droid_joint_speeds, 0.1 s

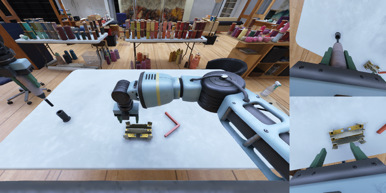R joints 111 -2 -101 81 91 -79 -96, 447 84 141, -1 0 -100, -1 -100 0, 76. L joints 134 59 -109 62 -81 95 -161, 543 550 303, 0 0 -100, 32 -95 0, 36. Torso joints 443. Base. Head 0 45. Camera 174 0 599, 71 0 -71, 0 -100 0

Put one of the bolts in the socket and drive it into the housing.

[0.00, 0.05, 0.00, 0.04, 0.00, 0.02, -0.01, 0.31, 0.01, -0.02, 0.00, 0.04, -0.01, 0.01, 0.06, 1.00, 0.001, 0.006, -0.022, 0.00, 0.00, 0.00]
